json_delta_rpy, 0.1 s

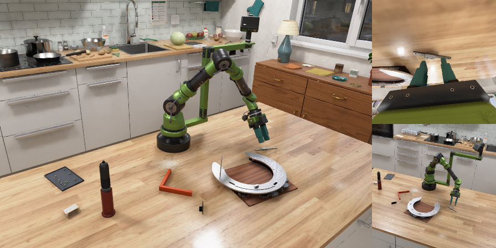R 281 353 49, 55 1 -83, -6 100 -3, 36. Camera 1101 -796 747, -71 56 -42, 61 79 3

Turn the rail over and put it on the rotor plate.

{"arm": {"position": {"x": 1.6, "y": -0.1, "z": 0.3}, "rotation": {"roll": -0.7, "pitch": 2.9, "yaw": 4.9}}}
